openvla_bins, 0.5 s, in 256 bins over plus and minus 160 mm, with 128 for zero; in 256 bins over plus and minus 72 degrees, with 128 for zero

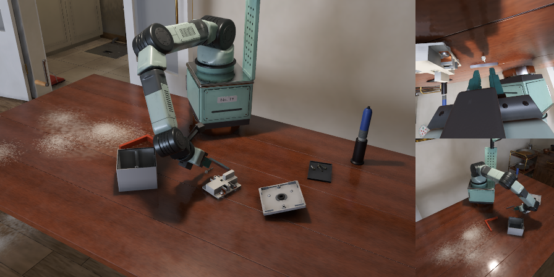R -13 78 1421, 44 30 85, -80 -29 52, 22. Camera 820, 1 -87 -49

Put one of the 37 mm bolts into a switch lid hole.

134 144 149 129 128 128 45
